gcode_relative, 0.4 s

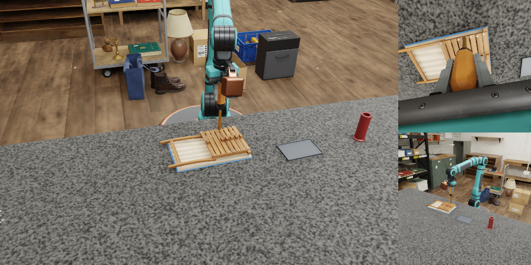R 438 -239 184, 0 0 -100, 26 97 0, 31. Base. Camera 1378 -928 855, -69 43 -58, 53 85 0

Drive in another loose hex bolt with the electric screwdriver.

G91 G1 X-0.7 Y-0.8 Z7.1 A0.0 B0.0 C0.0 S0.0
